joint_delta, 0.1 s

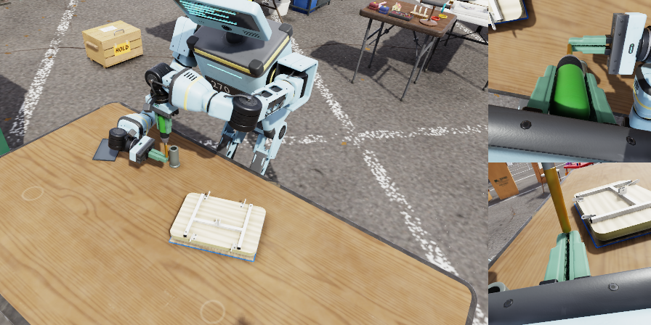R joints 50 14 -19 82 103 -90 102, 463 -46 129, -27 95 -14, 96 27 0, 3. L joints 119 6 -82 88 95 -99 83, 461 -36 279, -1 0 -100, 2 -100 0, 33. Torso joints 430. Base. Camera 1232 803 1094, -64 -40 -65, -58 81 7

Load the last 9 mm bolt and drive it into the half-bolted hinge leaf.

R493487512476528494479502 L497500498503497504502490 B500500500
